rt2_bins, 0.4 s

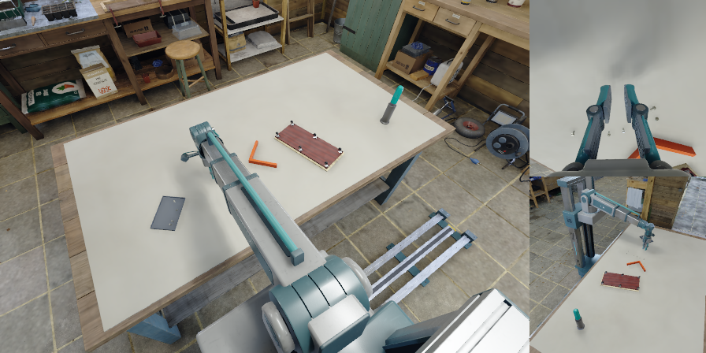R 699 -52 47, -1 -3 -100, 93 -37 0, 17. Base. Camera 18 130 902, 51 -33 -79, -54 -84 0

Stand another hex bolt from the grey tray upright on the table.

0 113 160 129 111 136 28 209 128 128 128
